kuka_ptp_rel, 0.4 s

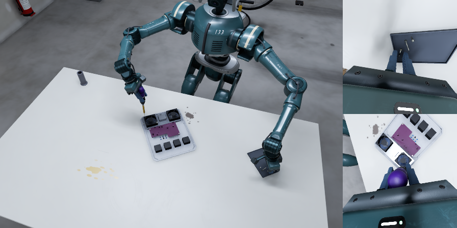R joints 82 30 -74 68 -78 90 111, 552 -117 209, -13 39 -91, 95 31 0, 32. L joints 71 67 -92 64 -103 73 -51, 444 594 29, -8 24 -97, -81 -58 -8, 16. Torso joints 376. Base. Camera 1160 492 1136, -51 -36 -78, -58 82 0

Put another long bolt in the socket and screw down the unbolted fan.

R: PTP_REL {A1 -0.27, A2 -0.64, A3 -0.25, A4 -1.00, A5 -0.38, A6 -0.41, A7 -0.35}
R: GRIP(0.0)
L: PTP_REL {A1 -0.11, A2 -0.22, A3 0.00, A4 -0.35, A5 0.04, A6 -0.14, A7 -0.11}
